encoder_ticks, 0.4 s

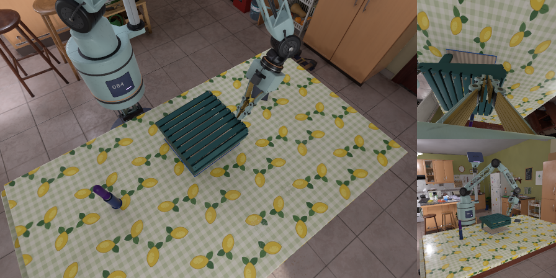R joints -40 50 99 -28 53 148, 657 363 202, 2 -47 -88, 100 5 -1, 6. Torso joints 232. Base. Camera 1074 -115 1050, -40 29 -87, 58 82 0
1591,2621,3170,1728,2646,3736,6,232,0,0,2048

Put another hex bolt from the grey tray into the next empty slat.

1580,2634,3156,1708,2677,3760,5,232,0,0,2048
